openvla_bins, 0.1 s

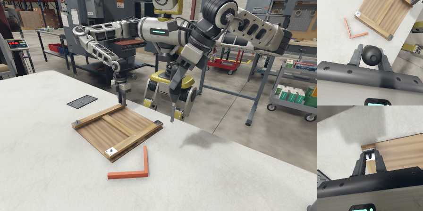R -205 -20 927, -4 87 49, 77 34 -54, 22. L 50 -71 497, -44 70 56, 35 -44 83, 36. Base. Camera 481, 4 -87 -48

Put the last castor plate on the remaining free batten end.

128 128 128 128 128 128 52 128 128 128 128 128 128 60 128 128 128
